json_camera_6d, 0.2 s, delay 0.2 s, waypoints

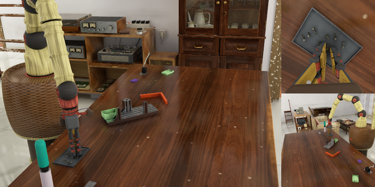R -281 247 1460, 6 94 34, -32 -31 90, 10. Base. Camera 809, -4 -92 -39
{"arm": {"position": [-0.281, 0.247, 1.460], "rotation": [-0.947, 0.160, -0.278, -0.316, -0.305, 0.898], "gripper": 0.010}, "base": [0.000, 0.000, 0.000]}

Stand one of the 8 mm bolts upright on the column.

{"arm": {"position": [-0.280, 0.248, 1.460], "rotation": [-0.950, 0.159, -0.268, -0.305, -0.308, 0.901], "gripper": 0.007}, "base": [0.000, -0.001, 0.000]}
